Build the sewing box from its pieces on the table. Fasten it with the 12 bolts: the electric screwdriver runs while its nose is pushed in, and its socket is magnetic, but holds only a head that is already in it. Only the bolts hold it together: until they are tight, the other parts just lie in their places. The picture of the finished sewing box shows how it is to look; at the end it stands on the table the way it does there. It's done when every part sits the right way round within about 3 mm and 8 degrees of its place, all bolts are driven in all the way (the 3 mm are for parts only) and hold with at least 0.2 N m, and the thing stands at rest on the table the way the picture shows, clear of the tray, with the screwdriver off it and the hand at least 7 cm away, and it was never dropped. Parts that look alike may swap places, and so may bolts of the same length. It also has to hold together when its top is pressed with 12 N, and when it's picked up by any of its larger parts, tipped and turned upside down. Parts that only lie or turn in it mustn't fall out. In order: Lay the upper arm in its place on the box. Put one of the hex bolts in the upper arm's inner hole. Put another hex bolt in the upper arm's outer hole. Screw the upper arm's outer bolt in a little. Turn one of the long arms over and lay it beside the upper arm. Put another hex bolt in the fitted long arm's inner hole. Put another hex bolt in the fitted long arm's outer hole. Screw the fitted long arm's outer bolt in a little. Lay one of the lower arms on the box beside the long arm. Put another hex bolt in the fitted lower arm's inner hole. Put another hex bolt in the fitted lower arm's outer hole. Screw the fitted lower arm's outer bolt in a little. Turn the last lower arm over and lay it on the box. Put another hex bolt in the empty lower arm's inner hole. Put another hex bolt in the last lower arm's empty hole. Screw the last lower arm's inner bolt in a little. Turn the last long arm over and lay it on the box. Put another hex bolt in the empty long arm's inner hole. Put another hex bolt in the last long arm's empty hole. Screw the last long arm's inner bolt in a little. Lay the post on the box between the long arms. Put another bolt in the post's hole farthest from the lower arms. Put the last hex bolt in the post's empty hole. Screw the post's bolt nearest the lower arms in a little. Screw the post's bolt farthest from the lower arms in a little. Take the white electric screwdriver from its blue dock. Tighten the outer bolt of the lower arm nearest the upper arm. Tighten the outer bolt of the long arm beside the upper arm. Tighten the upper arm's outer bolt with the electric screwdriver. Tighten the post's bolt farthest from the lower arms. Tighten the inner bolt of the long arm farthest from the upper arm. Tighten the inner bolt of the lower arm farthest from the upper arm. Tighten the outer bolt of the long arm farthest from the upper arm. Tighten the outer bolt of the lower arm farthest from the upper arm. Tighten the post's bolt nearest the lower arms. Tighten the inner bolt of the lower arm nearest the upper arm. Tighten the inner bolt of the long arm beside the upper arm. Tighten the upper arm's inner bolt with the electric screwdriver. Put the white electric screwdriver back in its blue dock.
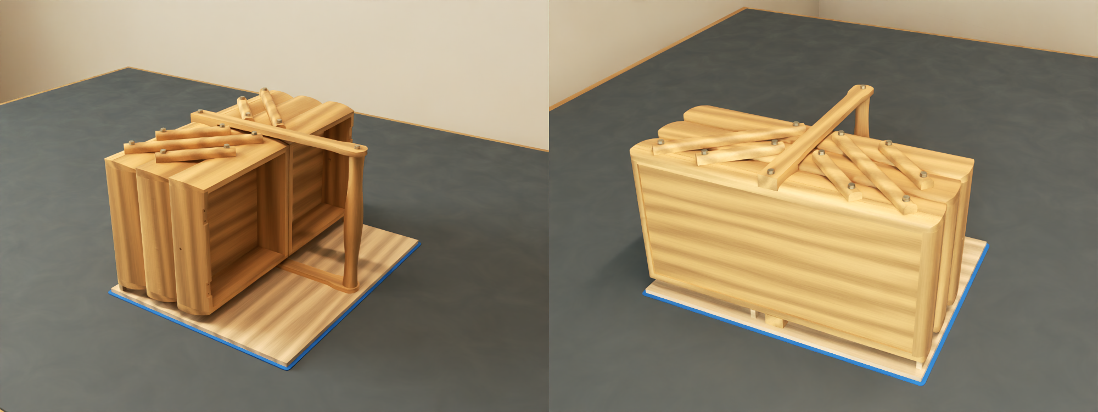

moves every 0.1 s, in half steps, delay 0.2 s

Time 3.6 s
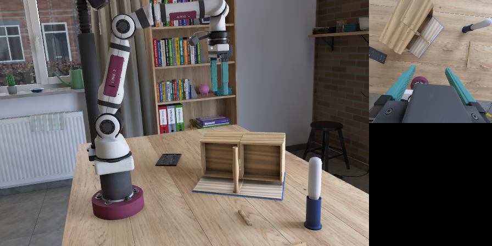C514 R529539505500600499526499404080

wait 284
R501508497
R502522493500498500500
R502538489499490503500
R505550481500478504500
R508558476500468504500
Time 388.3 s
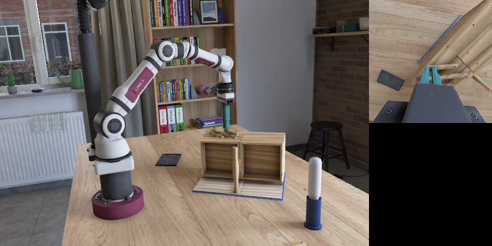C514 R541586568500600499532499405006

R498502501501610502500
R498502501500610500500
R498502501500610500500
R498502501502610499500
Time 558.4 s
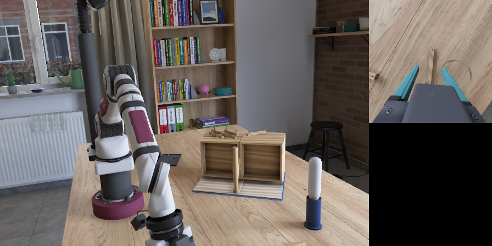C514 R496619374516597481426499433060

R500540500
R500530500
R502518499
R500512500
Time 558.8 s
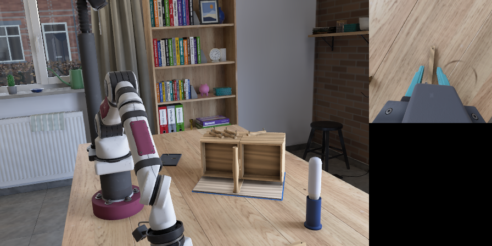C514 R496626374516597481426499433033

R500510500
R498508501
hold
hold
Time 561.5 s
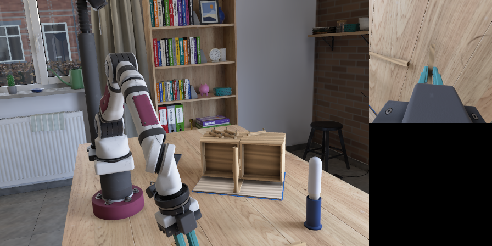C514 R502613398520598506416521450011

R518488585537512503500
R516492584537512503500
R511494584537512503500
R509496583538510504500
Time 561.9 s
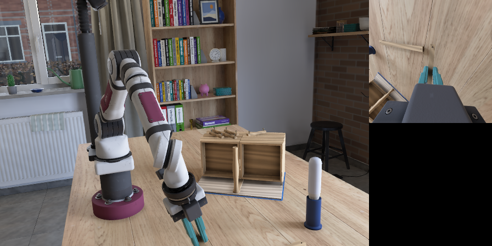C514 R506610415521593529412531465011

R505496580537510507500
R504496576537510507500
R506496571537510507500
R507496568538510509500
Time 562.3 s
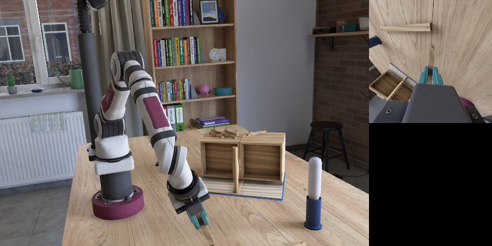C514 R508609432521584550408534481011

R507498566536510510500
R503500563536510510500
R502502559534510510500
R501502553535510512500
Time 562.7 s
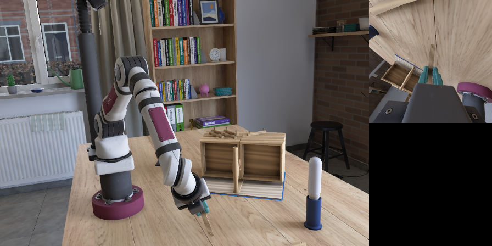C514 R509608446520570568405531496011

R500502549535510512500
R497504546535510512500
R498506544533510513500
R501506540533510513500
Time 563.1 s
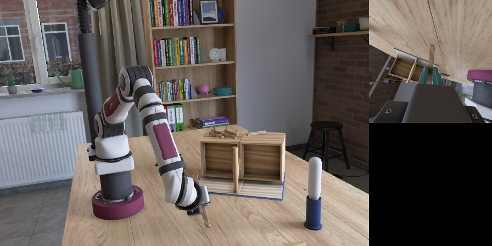C514 R509609457521553582403522510011

R502506538531510514500
R500506532529510512500
R499506524523508510500
R498508516518506508500
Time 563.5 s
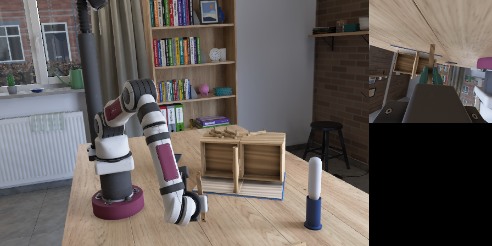C514 R509610465522537590403510520011

R500512511510504505500
R500510506505502502500
hold
hold
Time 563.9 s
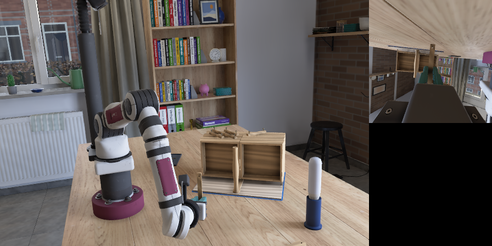C514 R509612469525525593403501525011

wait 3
R501502502
R501506502
R501508502
R500506500
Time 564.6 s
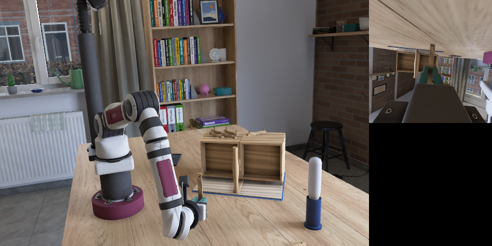C514 R509613469525525594403501525011

R500504500
R498504501
hold
R500502500
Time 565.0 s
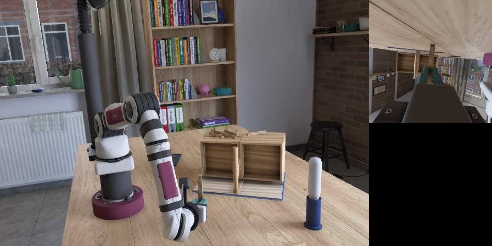C514 R509614469525525594403501525011

hold
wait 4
R500500500500500500519
hold
hold
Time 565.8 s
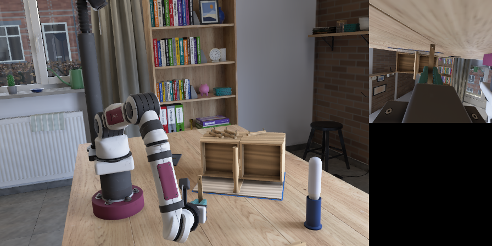C514 R509614470525525593403501525011

hold
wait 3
R500500500493500503500
R500498500483500505500
R502498499474500506500
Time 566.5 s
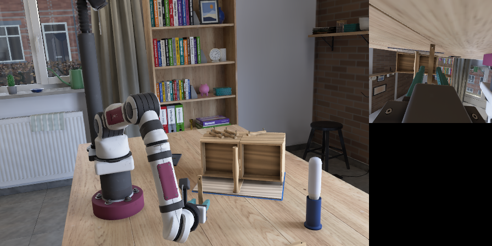C514 R509614470525525593403501525030

R502500499473500508500
R500500500473500508500
R500500500471500507500
R500500500471500507500
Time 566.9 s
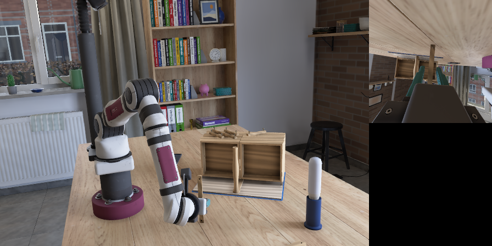C514 R509614470524539589403501525030

R498500501471500509500
R497498499471500509500
R500498500469498508500
R500498500469500508500
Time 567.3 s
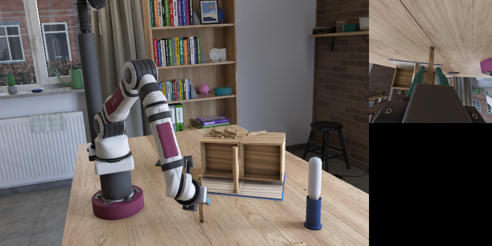C514 R509614470521560577403501526030

R500500500469500510500
R500500500469500510500
R502498499467500509500
R500498500467500509500
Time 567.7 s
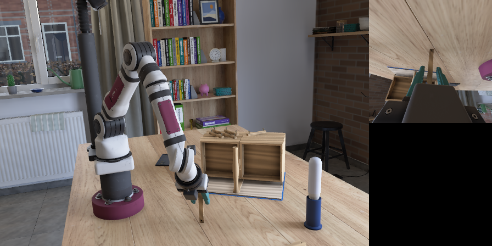C514 R509614470516577562403500525030

R498500501468498511500
R498500501468498511500
R500500500467500509500
R500500500467500509500
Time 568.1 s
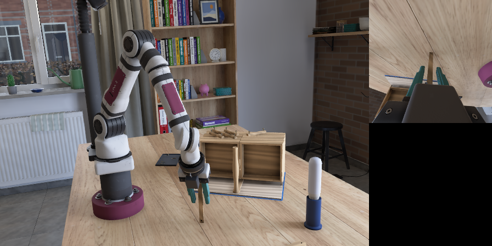C514 R509614470510591541403500525030

R498498501467500509500
R498500501468500511500
R502500499468502511500
R503500501467500509500
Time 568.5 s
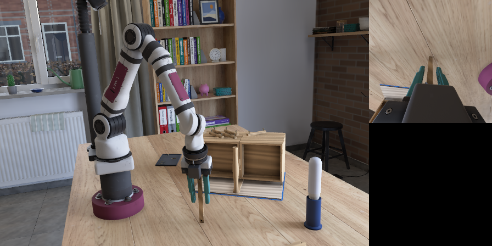C514 R508614469504598518403500525030

R502498499467500509500
R500500500467502509500
R498502501465502509500
R498502501467500509500
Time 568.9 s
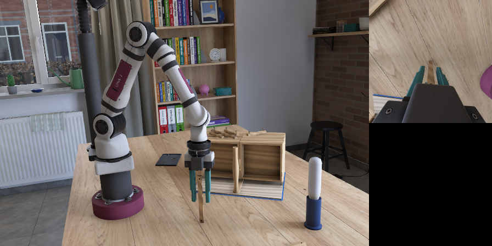C514 R509614469497600493403499525030

R500500500467500509500
R500500500467500509500
R499500498469500508500
R499500498469500508500
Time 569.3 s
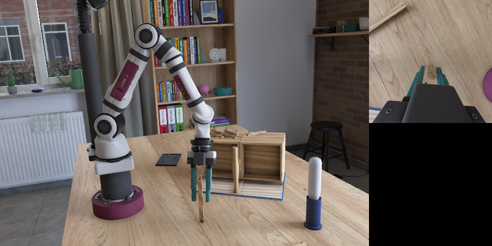C514 R509614469490594469403499525030

R499500498469500508500
R500498500469500508500
R500498500471500507500
R498498501471500507500
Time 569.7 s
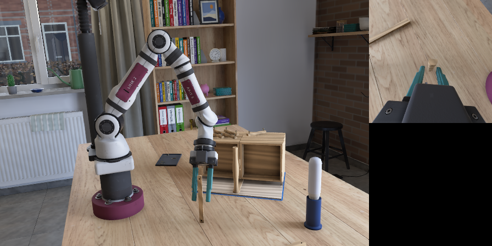C514 R509614469485584447403499525030

R498500501471500509500
R501500502471500509500
R500500500473500508500
R499500498474500506500
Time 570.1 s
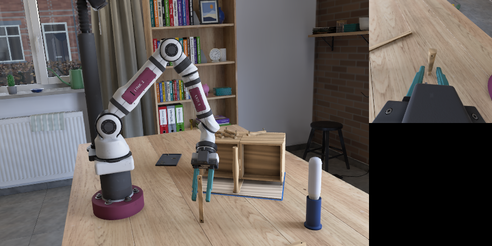C514 R509613469481569431403499526030

R501500497474500506500
R502500499481500505500
hold
hold
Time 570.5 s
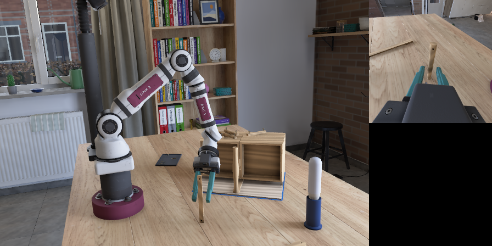C514 R509613469477553418403499526030

hold
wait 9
R500502500
R500502500500500500470
hold
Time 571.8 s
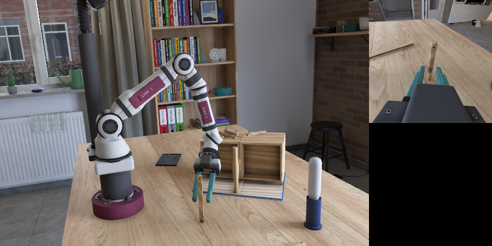C514 R509613469477550417403499526030

hold
hold
hold
hold
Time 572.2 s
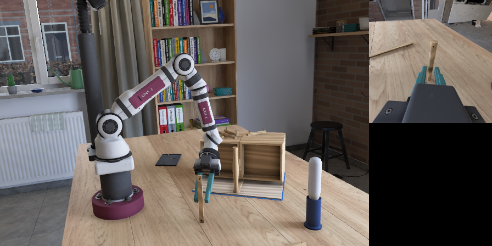C514 R509614469477550417403499526013

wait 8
R500488500
R499466503
R501448502505504491500
R503438501510510481500
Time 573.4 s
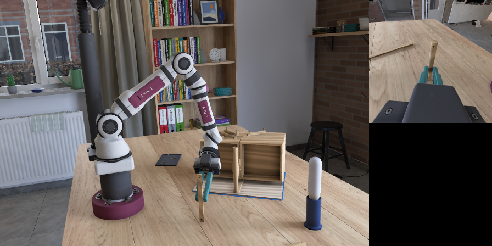C514 R509612469477550417403499526011

R506438504513514473500
R512444508514516471500
R516448513516514470500
R519452516516512470500
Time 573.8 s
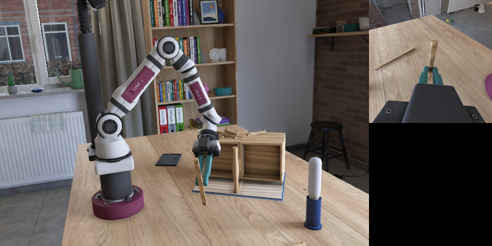C514 R510599470480560423406511533011

R522454517515512468500
R524458518518512469500
R528460523520510469500
R534462527520508469500
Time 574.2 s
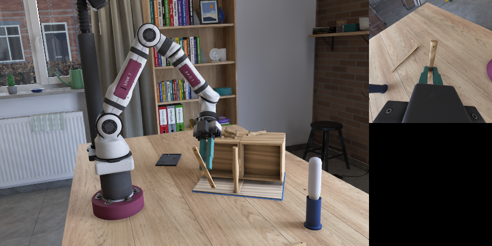C514 R513590473487572431413525542011

R541466533521508470500
R545470538521508472500
R549472543523506472500
R552474551526506473500
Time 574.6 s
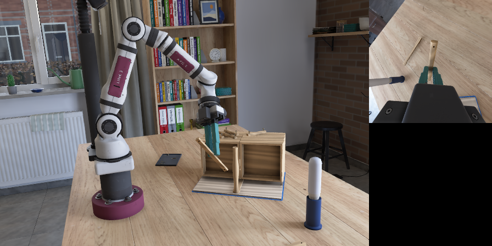C514 R522581480502584445424537554011

R557476557528506472500
R562480564528506474500
R566482569531504475500
R569482572531502475500
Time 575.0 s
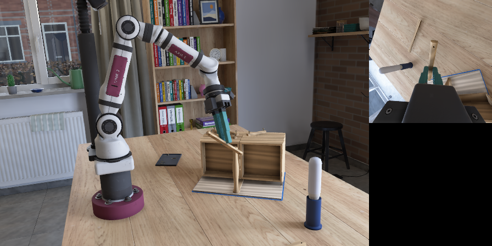C514 R531577489515590458434540563011

R571484577532504477500
R570492584531504479500
R570496584531502481500
R569500583532502483500
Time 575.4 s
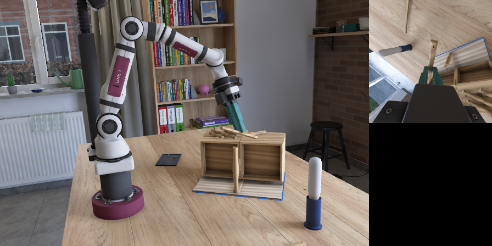C514 R547573507530593480444535575011

R568502585533504485500
R564506587534504487500
R562514587534506487500
R558524589532508489500
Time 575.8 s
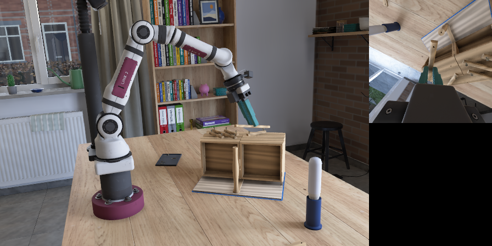C514 R561573524540592499449523583011

R548532580530508495500
R535538562527510498500
R522540539521510498500
R509538518511506500500
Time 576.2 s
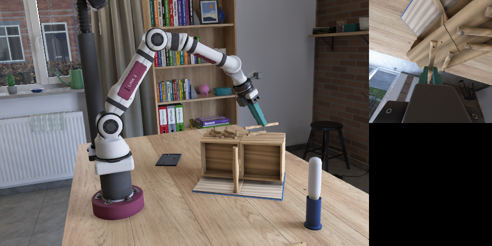C514 R572577540545588514455509589011

R502528506504502500500
hold
hold
R499502498
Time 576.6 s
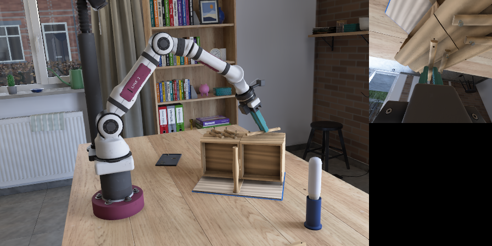C514 R575584545546587520459500591011

hold
hold
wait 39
R498506501
R497510499
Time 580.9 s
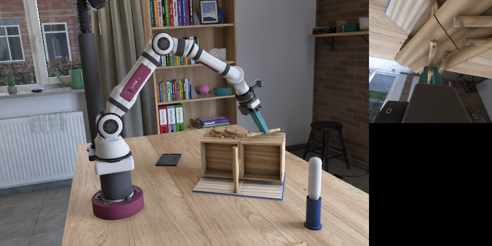C514 R574585545546587520459500591011

R497510499
R497508499
R498506501
R498504501
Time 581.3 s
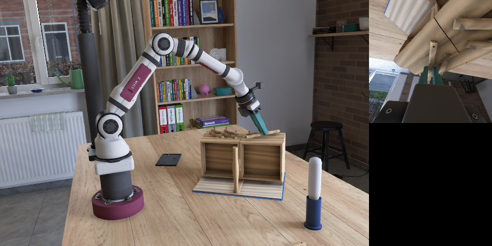C514 R574586545546587520459500591011

R500504500
R500504500500500500514
R500504500500500500509
hold
